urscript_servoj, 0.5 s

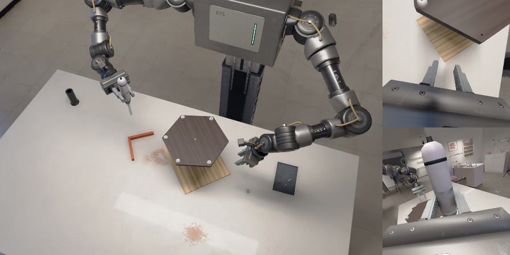R joints 48 81 -80 113 17 31 -112, 492 -312 402, 49 87 0, 87 -49 1, 34. L joints 60 45 -78 107 -60 -7 -124, 464 168 183, 3 -50 -87, -100 -5 -1, 36. Torso joints 864. Base. Camera 1138 277 1402, -50 -24 -83, -40 92 -3
servoj([0.8358, 1.4051, -1.4049, 1.9659, 0.2890, 0.5484, -1.9463]) # right
rq_move(176) # right
servoj([1.0541, 0.7810, -1.3696, 1.8731, -1.0410, -0.1221, -2.1677]) # left
rq_move(173) # left
set_torso([0.864])
set_base([0.000, 0.000, 0.0000])

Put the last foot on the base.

servoj([0.8357, 1.4059, -1.4047, 1.9677, 0.2903, 0.5480, -1.9463]) # right
rq_move(255) # right
servoj([0.8738, 0.7741, -1.3878, 1.5314, -0.8009, -0.0701, -2.4144]) # left
set_base([0.000, 0.000, 0.0003])
